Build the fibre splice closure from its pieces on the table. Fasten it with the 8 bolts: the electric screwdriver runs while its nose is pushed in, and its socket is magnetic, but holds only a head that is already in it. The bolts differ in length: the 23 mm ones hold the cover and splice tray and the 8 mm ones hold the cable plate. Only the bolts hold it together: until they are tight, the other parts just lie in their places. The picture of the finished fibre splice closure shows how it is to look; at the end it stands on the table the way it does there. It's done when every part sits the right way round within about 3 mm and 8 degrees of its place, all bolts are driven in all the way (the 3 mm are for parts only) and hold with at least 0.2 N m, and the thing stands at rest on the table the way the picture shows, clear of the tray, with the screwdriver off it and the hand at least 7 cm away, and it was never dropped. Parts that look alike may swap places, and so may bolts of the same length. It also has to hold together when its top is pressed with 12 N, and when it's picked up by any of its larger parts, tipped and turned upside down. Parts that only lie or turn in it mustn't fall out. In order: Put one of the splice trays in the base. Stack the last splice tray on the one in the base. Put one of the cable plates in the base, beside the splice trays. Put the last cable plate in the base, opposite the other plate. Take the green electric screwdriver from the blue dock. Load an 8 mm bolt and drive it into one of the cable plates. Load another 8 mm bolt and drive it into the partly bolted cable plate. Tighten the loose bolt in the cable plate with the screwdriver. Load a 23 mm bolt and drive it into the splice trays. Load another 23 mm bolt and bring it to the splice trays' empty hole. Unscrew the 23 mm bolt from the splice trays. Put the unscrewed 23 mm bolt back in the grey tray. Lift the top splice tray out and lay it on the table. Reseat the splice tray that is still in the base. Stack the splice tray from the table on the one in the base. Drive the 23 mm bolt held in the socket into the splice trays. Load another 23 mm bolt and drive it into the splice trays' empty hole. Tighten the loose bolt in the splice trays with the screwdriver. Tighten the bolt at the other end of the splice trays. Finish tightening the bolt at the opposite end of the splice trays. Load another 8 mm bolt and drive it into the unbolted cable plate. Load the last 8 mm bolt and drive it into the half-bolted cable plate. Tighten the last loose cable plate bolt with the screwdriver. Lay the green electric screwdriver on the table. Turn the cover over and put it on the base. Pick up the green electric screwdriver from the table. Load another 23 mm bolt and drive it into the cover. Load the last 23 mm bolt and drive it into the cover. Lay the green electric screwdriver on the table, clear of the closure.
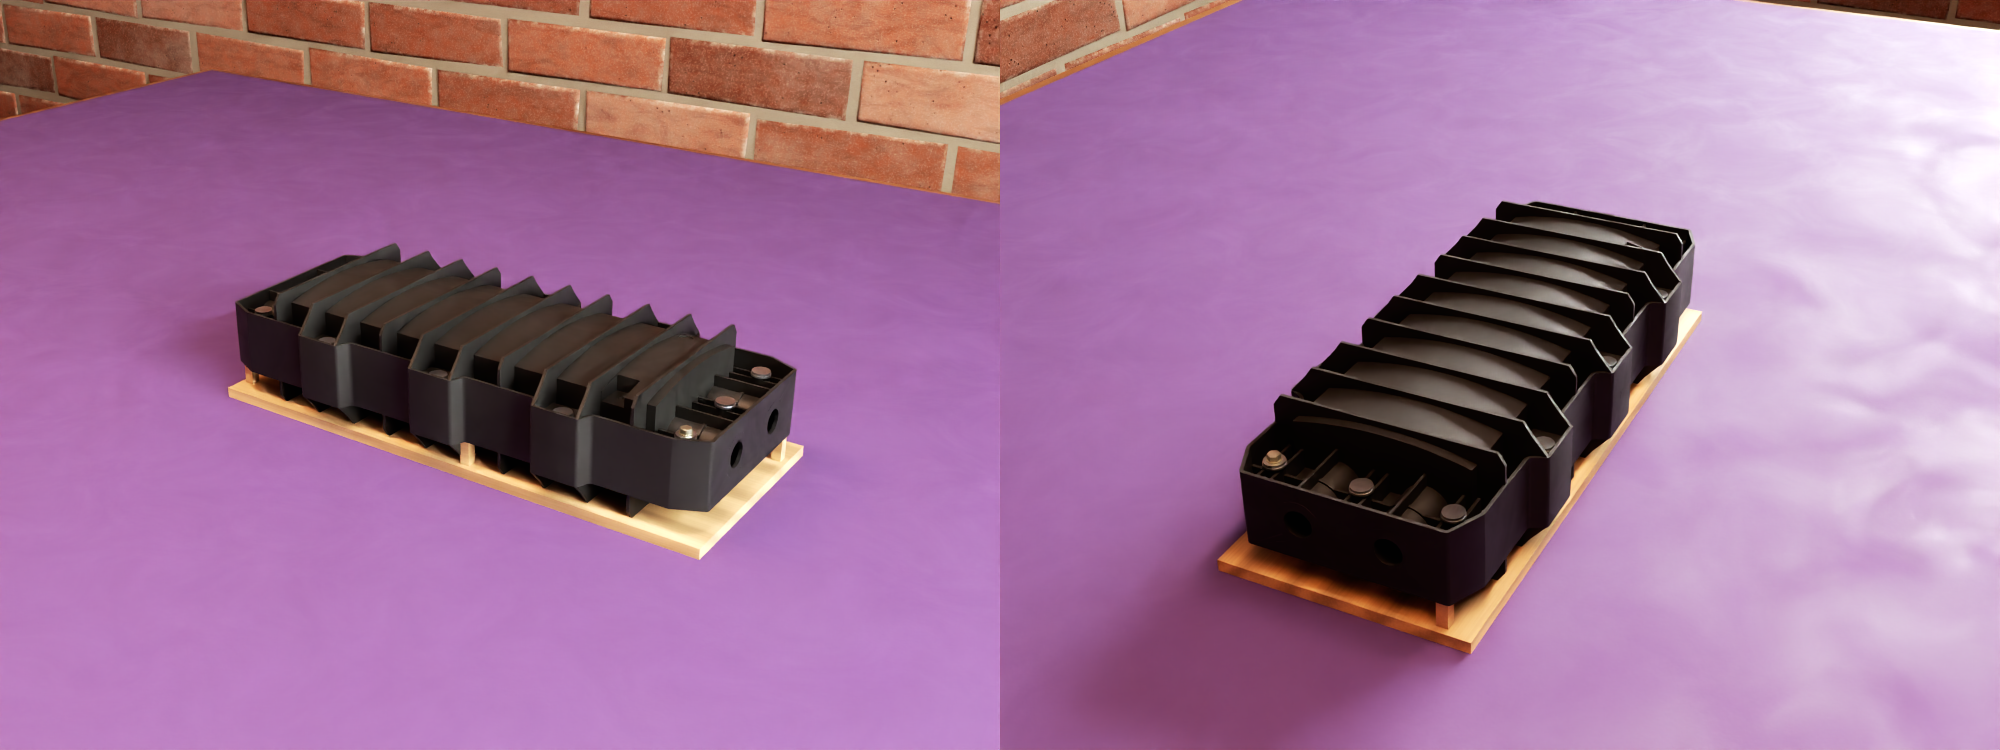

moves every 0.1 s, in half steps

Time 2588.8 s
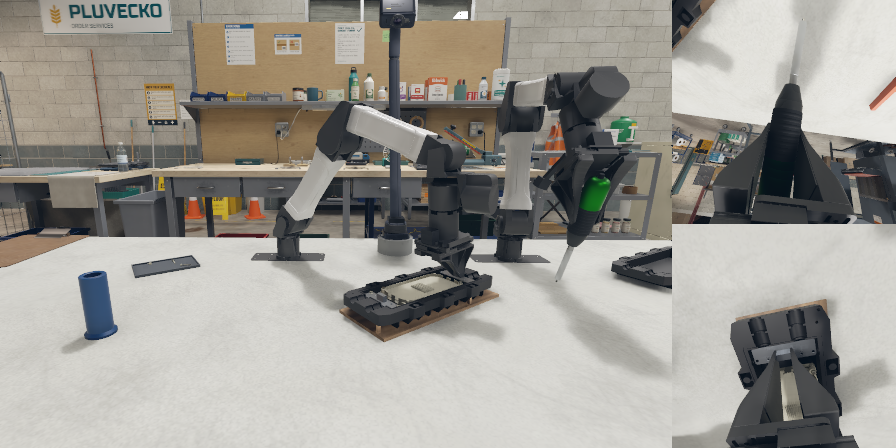C513 R568563433514599506563496422017 L610531402497584446600499492035

R502506496500500502500
R504496496498500500515
R504494496498500498512
hold
hold
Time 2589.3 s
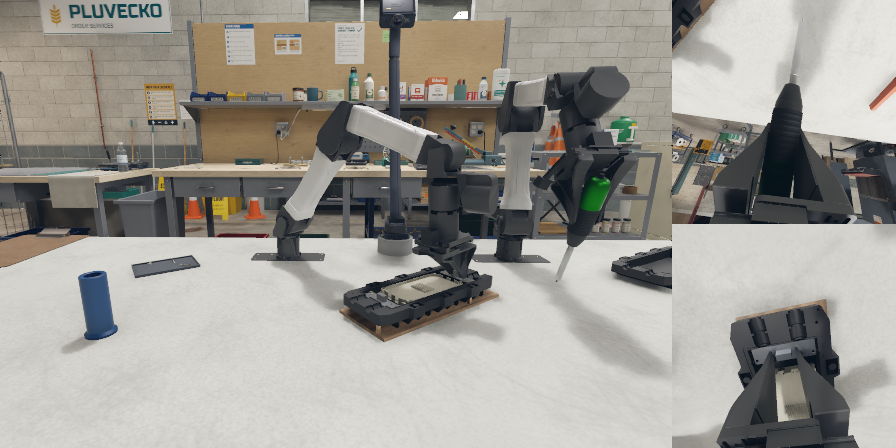C513 R568562433515599506563495422029 L610531402497584446600499492035

R502492496
R504478496496500496500
R504466494494500492500
R504460496
R504458496492500492500
R504458496
hold
R504464496494500492500
